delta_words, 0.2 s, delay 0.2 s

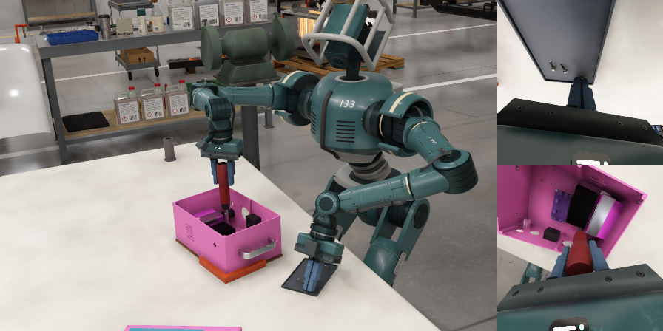R -102 645 1490, 0 100 -1, -94 0 35, 34. L 111 815 1203, -29 89 -35, 77 0 -64, 2. Base. Camera 833, -2 38 93, 100 5 0

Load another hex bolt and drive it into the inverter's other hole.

R up 1 tipaway 0 close 34 L right 2 up 3 away 2 tipaway 0 close 2 B500500500
